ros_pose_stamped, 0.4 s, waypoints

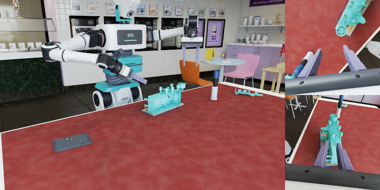R 440 -125 195, 11 86 -50, 99 -12 0, 25. L 478 228 259, 0 0 -100, -77 -64 0, 66. Base. Camera 1323 -816 462, -75 59 -30, 62 79 -1
right_pose: {position: {x: 0.4397, y: -0.1252, z: 0.1946}, orientation: {x: -0.649, y: -0.574, z: -0.375, w: 0.330}}
right_gripper: {position: 0.0251}
left_pose: {position: {x: 0.4782, y: 0.2284, z: 0.2589}, orientation: {x: -0.906, y: 0.423, z: 0.000, w: 0.002}}
left_gripper: {position: 0.0656}
base: {forward: 0.0000, left: 0.0000, turn_left: 0.000}

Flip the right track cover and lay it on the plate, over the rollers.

right_pose: {position: {x: 0.4485, y: -0.0891, z: 0.1950}, orientation: {x: -0.626, y: -0.600, z: -0.359, w: 0.345}}
left_pose: {position: {x: 0.4584, y: 0.2662, z: 0.2594}, orientation: {x: -0.923, y: 0.385, z: -0.002, w: -0.002}}
base: {forward: 0.0000, left: 0.0000, turn_left: -0.055}
